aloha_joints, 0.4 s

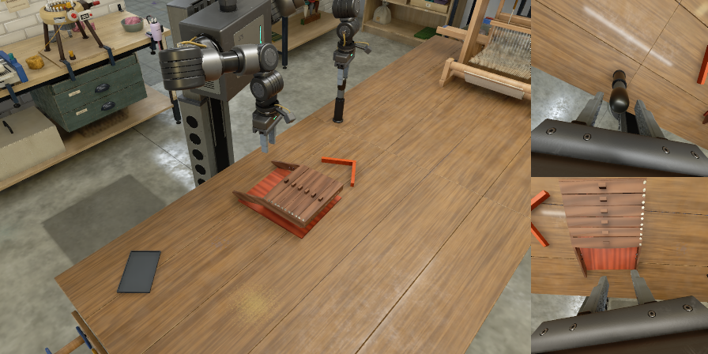R joints 131 53 -121 135 -76 18 -13, 387 -342 242, 0 0 -100, 1 -100 0, 40. L joints 119 35 -117 129 -67 12 1, 427 236 204, 0 0 -100, 0 -100 0, 56. Torso joints 694. Base. Camera 878 -1237 1008, -37 65 -66, 88 47 -3
[2.081, 0.605, -2.046, 2.244, -1.178, 0.217, 0.014, 0.51, 2.278, 0.928, -2.106, 2.359, -1.322, 0.320, -0.220, 0.36, 0.694, 0.000, 0.000, 0.000]

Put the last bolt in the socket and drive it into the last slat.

[2.189, 0.611, -2.011, 2.233, -1.210, 0.352, 0.005, 0.51, 2.274, 0.928, -2.107, 2.359, -1.321, 0.315, -0.219, 0.36, 0.696, 0.000, 0.000, -0.001]
